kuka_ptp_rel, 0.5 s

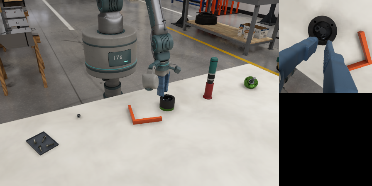R joints -2 51 101 7 28 144, 578 34 82, -1 6 -100, 52 -85 -6, 19. Torso joints 255. Base. Camera 1380 -499 635, -77 40 -50, 46 89 1

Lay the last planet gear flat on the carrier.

PTP_REL {A1 6.63, A2 -1.43, A3 4.24, A4 1.95, A5 -4.26, A6 -28.77}
GRIP(29.7)
